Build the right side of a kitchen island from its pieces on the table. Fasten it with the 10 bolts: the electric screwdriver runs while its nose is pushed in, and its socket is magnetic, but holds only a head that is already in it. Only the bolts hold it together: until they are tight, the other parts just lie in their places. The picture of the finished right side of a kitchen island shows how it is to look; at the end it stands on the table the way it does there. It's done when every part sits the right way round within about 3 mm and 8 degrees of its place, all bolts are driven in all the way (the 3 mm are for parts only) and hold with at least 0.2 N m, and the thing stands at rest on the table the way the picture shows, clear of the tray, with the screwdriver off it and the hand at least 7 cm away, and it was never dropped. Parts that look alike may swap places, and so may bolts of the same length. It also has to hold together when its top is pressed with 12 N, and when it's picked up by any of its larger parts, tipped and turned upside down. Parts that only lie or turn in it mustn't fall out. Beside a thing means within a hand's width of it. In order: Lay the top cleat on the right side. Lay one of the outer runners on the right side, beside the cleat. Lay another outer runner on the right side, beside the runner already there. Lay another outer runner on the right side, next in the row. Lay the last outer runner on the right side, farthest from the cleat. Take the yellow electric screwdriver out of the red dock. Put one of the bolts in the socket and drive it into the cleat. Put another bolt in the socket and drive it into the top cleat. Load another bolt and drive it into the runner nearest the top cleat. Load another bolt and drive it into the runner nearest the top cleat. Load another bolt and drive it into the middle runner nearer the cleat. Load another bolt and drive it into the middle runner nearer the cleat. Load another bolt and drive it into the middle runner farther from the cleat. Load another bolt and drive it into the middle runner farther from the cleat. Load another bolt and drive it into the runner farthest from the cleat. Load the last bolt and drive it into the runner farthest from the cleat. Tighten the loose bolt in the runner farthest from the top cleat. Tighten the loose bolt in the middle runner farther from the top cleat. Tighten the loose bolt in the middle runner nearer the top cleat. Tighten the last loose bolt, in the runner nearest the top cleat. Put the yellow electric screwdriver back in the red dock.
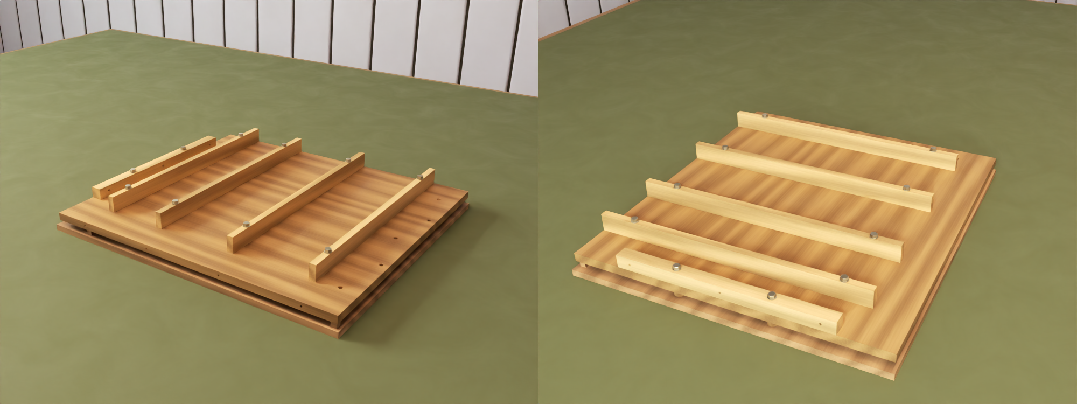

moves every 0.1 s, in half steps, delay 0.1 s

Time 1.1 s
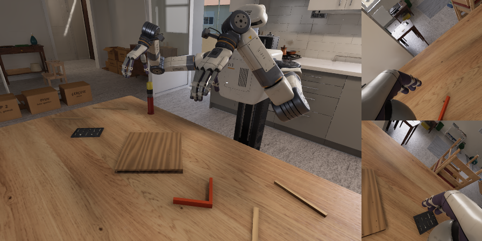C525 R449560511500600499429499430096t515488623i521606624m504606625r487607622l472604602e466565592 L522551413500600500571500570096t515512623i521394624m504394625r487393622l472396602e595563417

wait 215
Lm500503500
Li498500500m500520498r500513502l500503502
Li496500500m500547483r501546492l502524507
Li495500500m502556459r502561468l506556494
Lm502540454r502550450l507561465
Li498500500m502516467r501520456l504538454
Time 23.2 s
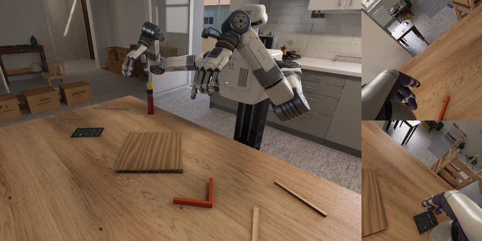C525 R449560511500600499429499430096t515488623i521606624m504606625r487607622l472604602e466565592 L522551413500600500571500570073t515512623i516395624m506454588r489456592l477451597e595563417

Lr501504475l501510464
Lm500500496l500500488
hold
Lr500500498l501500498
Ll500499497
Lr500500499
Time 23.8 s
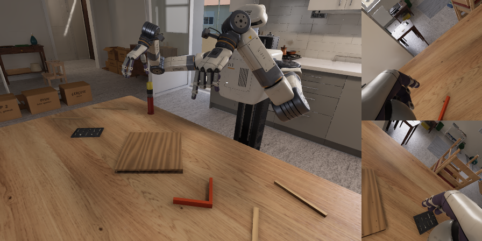C525 R449560511500600499429499430096t515488623i521606624m504606625r487607622l472604602e466565592 L522551413500600500571500570072t515512623i516395624m506456575r490459566l478462561e595563417

Ll500499499
hold
Ll501500500
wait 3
L503508497t500491502i500509502
L510526493504502502500t500488501i500511501e531514490
L521552488507506503500t500488501i500513501e564522481
L536578479513508506500t500490498i500511493e600528474
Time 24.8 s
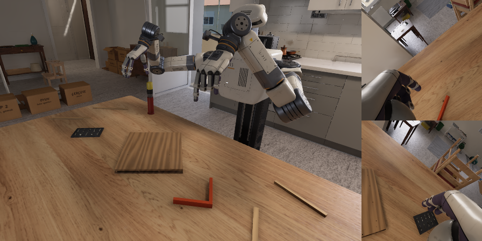C525 R448560511500600499429499430096t515488623i521606624m504606625r487607622l472604602e466564593 L523556412499600502572500569055t515501625i516406625m506456575r490460566l479461560e600565415

L548596474515510507500t500490493i500513487e619536476
L553602472516510508500t500488485i500512483
L551602475515512507500t501490484i501510488
L552602478515512507500t501489489i501510495
L555602481513510506500t501488495i501510499
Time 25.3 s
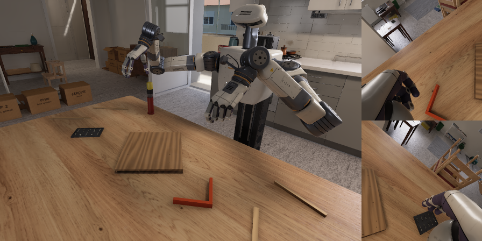C525 R448560511500600499429499430096t515488623i521606624m504606625r487607622l472604602e466565592 L535579406494599514578496562028t516484608i516426608m506456575r490460566l479461560e626577413

L560600484511508505500i501505500
L568596487506508505500t501492499i501505500e613528523
L576590489505506504500t500500499i501504499m500500499r500500499l500500499
L581584491501506503500t500494497i502511495m500500497r500500497l500500498
L586578496499506502500t501484493i503519490l501500497
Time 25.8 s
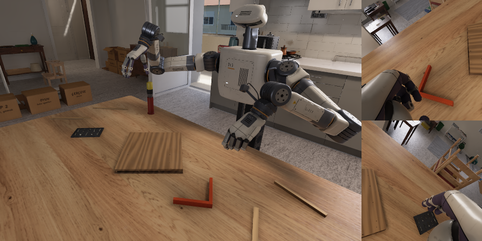C525 R449560511500600499429499430096t515488623i521606624m504606625r487607622l472604602e466565592 L551602403491598519582496557013t517474606i518436606m506456573r490460565l479461559e652584419

L590574500495506502500t502481492i503518490m500500497r500500497
L595566504493508501500t500504503i498492505m500500502r500500502l500500502
L598558508490510498500t499510504i497486507r500500502l500500502
L604552513486514496500t499510505i497487507
L604546517485516495500r500500501l500500501
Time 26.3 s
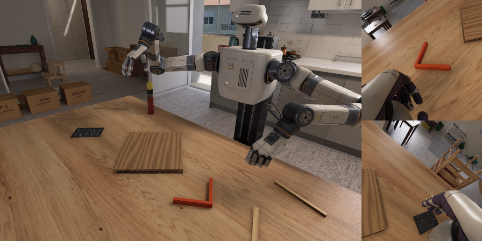C525 R449560511500600499429499430096t515488623i521606624m504606625r487607622l472604602e466565592 L574618404493599513586499551009t517470605i518436607m506456574r490460565l479461559e679567429

L600538522483518494500
L589530521482516492500
L571522518485514493500
L548514511491508496500
L524508505496504498500
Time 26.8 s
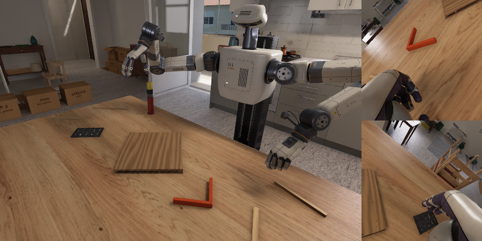C525 R448560511500600499429499430096t515488623i521606624m504606625r487607622l472604602e466565592 L594624409499600501592500540011t517471607i518435608m506456574r490460566l479461560e685534436

L508502502
L500500500
hold
hold
B500501501
B500507510
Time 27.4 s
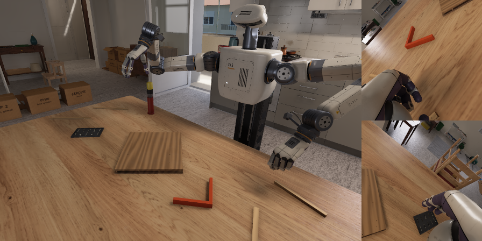C525 R449560511500600499429499430096t515488623i521606624m504606625r487607622l472604602e466565592 L595625409500600500592500539011t517471607i518435608m506456574r490460566l479461560e685533436

B500518527
B500531544
B501537553
B503536551
B503526538
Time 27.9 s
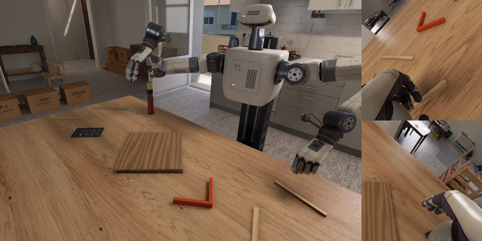C525 R464560483500600499438499421096t515488623i521606624m504606625r487607622l472604602e471565562 L622625400499600500586500550011t517471607i518435608m506456574r490460566l479461560e710533439

B501512519
hold
hold
hold
hold
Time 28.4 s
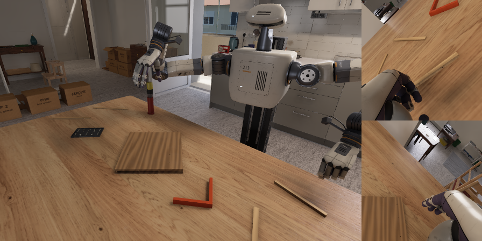C525 R469560474500600499442499419096t515488623i521606624m504606625r487607622l472604602e472565556 L631624398500600500584500555011t517471607i518435608m506456574r490460566l479461560e715533441

hold
hold
hold
hold
hold
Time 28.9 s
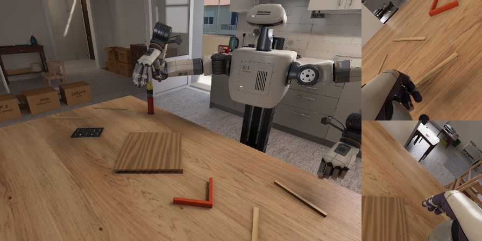C525 R469560473500600499442499418096t515488623i521606624m504606625r487607622l472604602e472565556 L631625398500600500584500555011t517471607i518435608m506456574r490460566l479461560e715533441

hold
hold
hold
hold
hold
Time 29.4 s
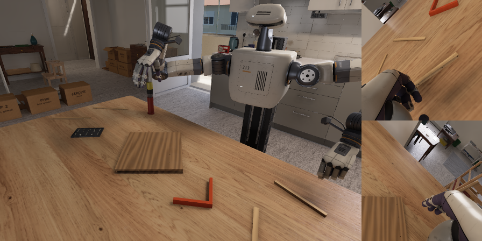C525 R469560473500600499442499418096t515488623i521606624m504606625r487607622l472604602e472565556 L632625398499600500584500555011t517471607i518435608m506456574r490460566l479461560e715533441

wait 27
L494502499
L478508494
L459518490
L440528483
L423534480
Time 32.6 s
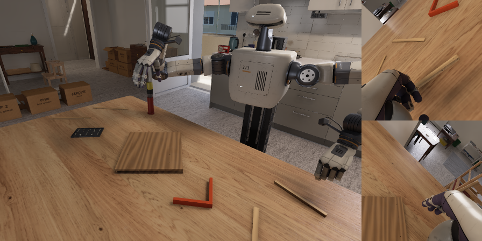C525 R469560473500600499442499418096t515488623i521606624m504606625r487607622l472604602e472565556 L626627396499600500584500555011t517471607i518435608m506456574r490460566l479461560e715546437

L413536478
L413536479498500499500
L424538483
L441542490
L465540495
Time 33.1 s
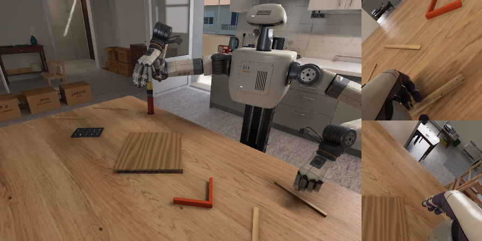C525 R469560473500600499442499418096t515488623i521606624m504606625r487607622l472604602e472565556 L608636392500600500584500555011t517471607i518435608m506456574r490460566l479461560e705583432

L486534498
L498520499
L500508500
hold
hold
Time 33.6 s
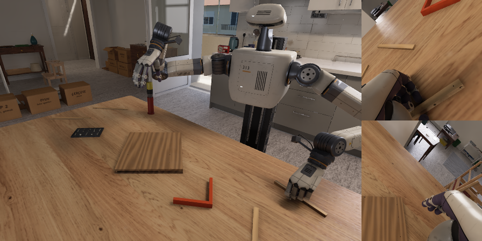C525 R469560473500600499442499418096t515488623i521606624m504606625r487607622l472604602e472565556 L604641391500600500584500555011t517471607i518435608m506456574r490460566l479461560e703588432

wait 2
L500502500
L500504500
L500506500
L500508500
hold
Lt500496500i500503500
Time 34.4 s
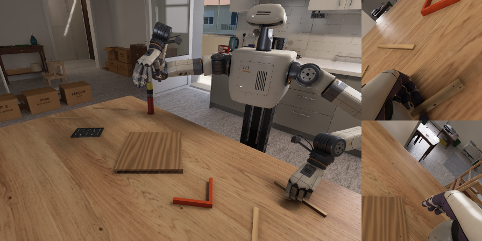C525 R469560473500600499442499418096t515488623i521606624m504606625r487607622l472604602e472565556 L604642391499600500584501555011t517472607i518435607m506456574r490460566l479461560e702588432

Lt501496499i501503499l500500499
L502508501t501492497i501507497m500500497r500500497l501500497
Lt502489495i502510495
Li501508497m500500497r500500497
Lt501494498i501506499m500500497r500500497l501500497
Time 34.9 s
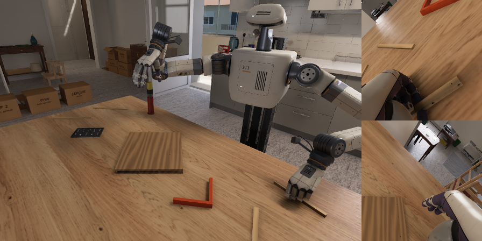C525 R469560473500600499442499418096t515488623i521606624m504606625r487607622l472604602e472565556 L604642391500600500584501555001t518464604i519441605m506457571r490460563l479461557e703588432

Lm500500497
L500506500t500493497i501507498m500500497r500500497
Lt500492496i501508497m500500497r500500497l500500498
Lt500491496m500500497l500500498
Li501508497m500500497r500499497l500499498
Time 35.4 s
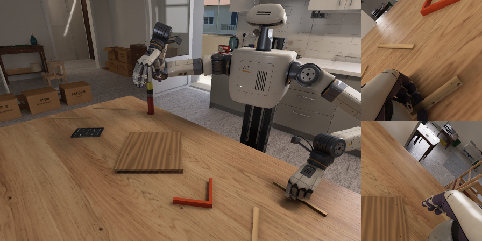C525 R469560473500600499442499418096t515488623i521606624m504606625r487607622l472604602e472565556 L604642391499600499584501555000t518464605i519441606m506456566r490460559l479461553e702588432

Lm500500497
Lm500499498l500499499
L502508501r499499499l500499499
hold
Lr499499499l500499499
Lr500498499
hold
Li502509496
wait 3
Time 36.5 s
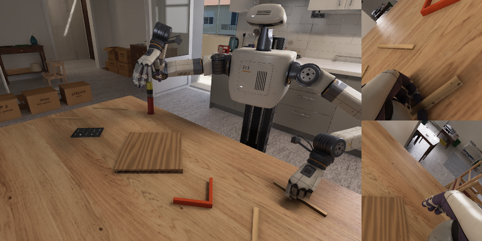C525 R469560473500600499442499418096t515488623i521606624m504606625r487607622l472604602e472565556 L604642391499600499584501555001t518464605i519442606m506456563r490457556l478459551e703588432

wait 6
Ri501500500r500494501l500499500
Ri502500500m501500500r500467498l502482507
Rm502500500r502438474l505451500
Ri502500500r502444453l507437475
Rr503469452l505456455
Rr501493472l503484458
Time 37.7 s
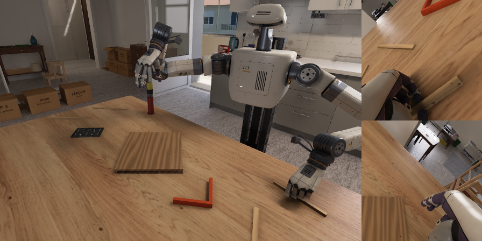C525 R469560473500600499442499418096t515488623i523605624m506606625r490542587l477544592e472565556 L604642391499600499584501555001t518464605i519442606m506456563r490457556l478459551e703588432

Rl500499479
Rl501500496
Rr500500498l501500498
R502500496498498499500t500510501i500486501m500489500r500501496 L501504503
R506498492494492499500t500512501i500485501m500488500l500501498 L501496503
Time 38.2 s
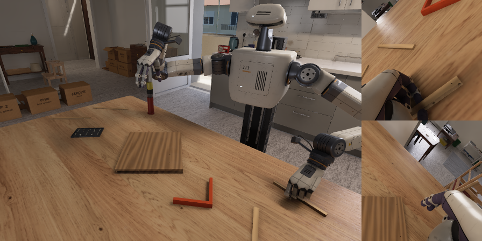C525 R470560473500600499442499418096t515490624i524602625m506604625r490540568l479539560e472565556 L604642391499600499584501555001t518464605i519442606m506456563r490457556l478459551e703588432

R510494487489484499500t500513501i500487500m500488500 L499480502
R515492483485478500500t500512500i500489500m500488500 L500458500
R518490480480472500500t500513500i500488500m500488500 L489438506501506503500t501490496i501510495
R520490476478468501500t500512500i500488500m500488500 L472428518502516510500
R521490474476466500500t500512500i500488500m500488500 L449428534504526515500
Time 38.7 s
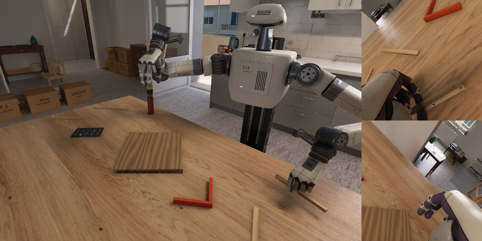C525 R473558468502599486459488410056t515511624i524579625m506583625r490540566l479539560e473568558 L602632393497600500586502551000t518464606i519442607m506456563r490457556l478459551e703585430

R519490473477466498500t500511500i500495500m500488500 L432434541504534520500t501490495
R518490475477466498500t500509500i500495500m500495500 L424442546505536522500
R518488475477466498500t500502500i500497500m500495500 L421442547505538522500
R521490474476466500500t500503500 L423440548507538523500
R522488473477466498500t500505499i500496499m500495499r500500499 L422438550507538523500
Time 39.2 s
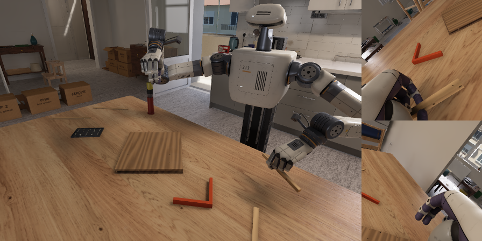C525 R478555461509595469485470406035t515521624i524571626m506572625r490540566l479539560e474573559 L584617404482598507596516524000t517464606i519442607m506456563r490457556l478459551e694590426

R520490472477466498500t501515497i499492499m500492498r500500497l500500497 L422442550507538523500
R519490469477466498500t500501500i499500500m501500500r501500500l501500500 L420442549505538522500
R518492471476466500500i500503501r500500501l500500501 L417442545504538524500
R520490472476466500500m500504501 L416442543504538524500
R519490473476466500500 L419442542507538523500
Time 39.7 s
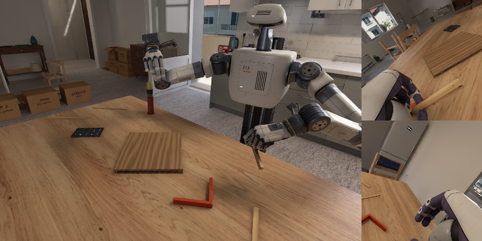C525 R483552454520587455511452413030t515525624i523570626m507570625r490540566l479539560e475579554 L564602415468593519594534495000t517464606i519442607m506456563r490457556l478459551e676597420

R519490473477466498500 L422442541507536523500
R520490472477466498500t500499500 L423442544505536522500
R520490472477466498500 L421442543505536522500
R521492470477466498500 L420442544505538522500
R520496467477466498500 L420440544506538525500
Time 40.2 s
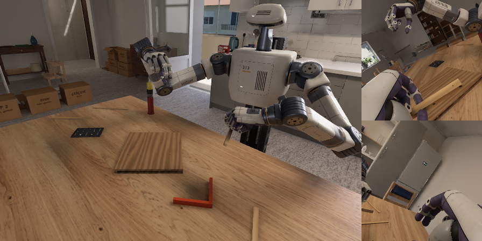C525 R489549447535577447533437430032t515523624i524571626m506570625r490540566l478539560e478585543 L545588426460585535581551470000t517464606i519442607m506455563r490457556l478459551e651600417

R523504464480470500500 L419440546506538525500
R528518462485476500500 L422442545505536522500
R530526463489484499500 L424444546505536522500
R529534467494492499500 L426446545505534522500
R524532472497496501500 L432454541504530520500
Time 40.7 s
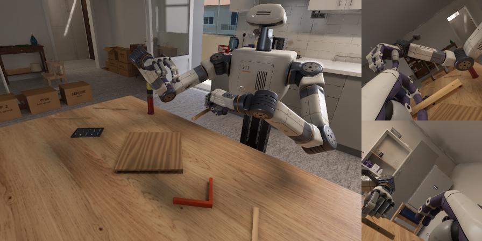C525 R495553438545570445544429445032t515523624i524571626m506570625r490540566l478539560e483591532 L526574438458575552556566451000t517464606i519442607m506455563r490457556l478459551e623597419

R518528480 L447464533502524514500
R510516487 L466478522502516510500
R507508494 L485488509i502510494
hold
hold
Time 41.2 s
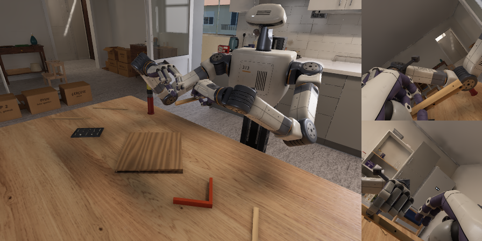C525 R498557435545570445545429446032t515523624i524571626m506570625r490540566l478539560e484593531 L518568443459571558545571445000t518464606i520442607m506455563r490457556l478459551e612593421

L500500500
hold
B500500502
Lt502491496 B500500513
B500500530
B500500546
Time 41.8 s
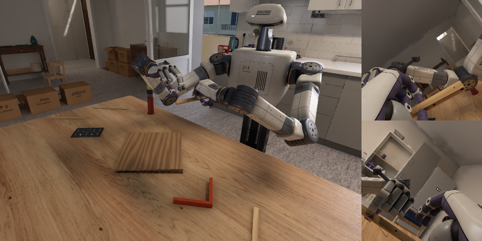C525 R501557431547570447546429448032t515523624i524571626m506570625r490540566l478539560e484593526 L521568440457571556547571447000t518464606i520442607m506455563r490457556l478459551e616593422

B500501553
B501501548
B501500534
hold
hold
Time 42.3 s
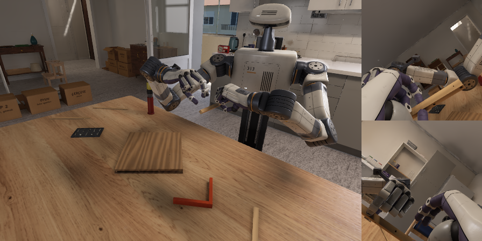C525 R518557416554571454554429454032t515523624i524571626m506570625r490540566l478539560e487593508 L536568427449570550554571455000t518464606i520442607m506455563r490457556l478459551e632593423

hold
hold
hold
hold
hold
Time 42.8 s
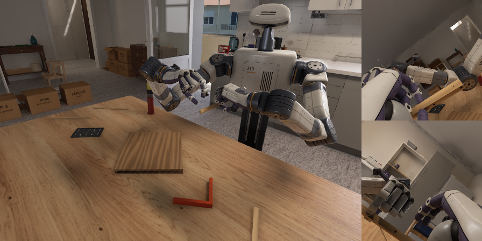C525 R517557417554570454553429454032t515523624i524571626m506570625r490540566l478539560e487593508 L536568428450571550554571454000t518464606i520442607m506455563r490457556l478459551e632593423

hold
hold
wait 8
Lt502491495
hold
hold
